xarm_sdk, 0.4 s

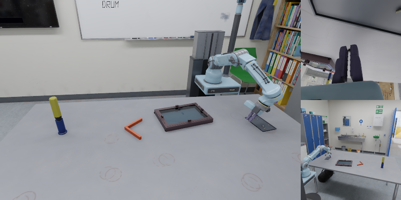R 725 -69 799, -8 -38 -92, 86 44 -26, 6. Base. Camera 1537 -764 1414, -87 11 -48, 12 99 0
arm.set_servo_cartesian([725.4, -68.8, 799.0, -164.2, 16.9, 122.1])
arm.set_gripper_position(69)
base.move(0.0, 0.0, 0.0)

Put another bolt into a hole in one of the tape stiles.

arm.set_servo_cartesian([715.7, -108.3, 805.0, -150.1, 10.5, 150.7])
arm.set_gripper_position(0)
